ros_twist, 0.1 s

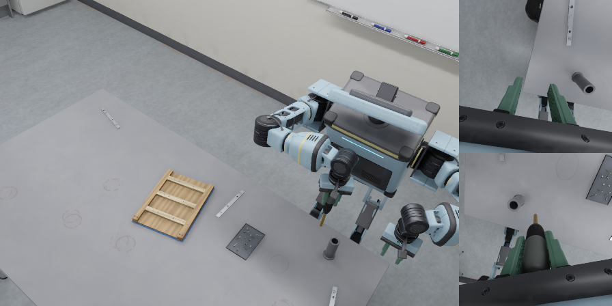R 405 5 1044, -1 0 -100, 50 -87 -1, 31. L 455 269 1013, 0 0 -100, 0 -100 0, 40. Base. Camera 1443 223 2212, -60 -39 -70, -59 80 7

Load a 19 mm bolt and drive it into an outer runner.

right_twist: {linear: {x: 0.000, y: 0.000, z: 0.000}, angular: {x: 0.00, y: 0.00, z: 0.00}}
right_gripper: {position: 0.000}
left_twist: {linear: {x: 0.000, y: 0.000, z: 0.000}, angular: {x: 0.00, y: 0.00, z: 0.00}}
left_gripper: {position: 0.040}
cmd_vel: {linear: {x: 0.008, y: -0.137}, angular: {z: 0.03}}
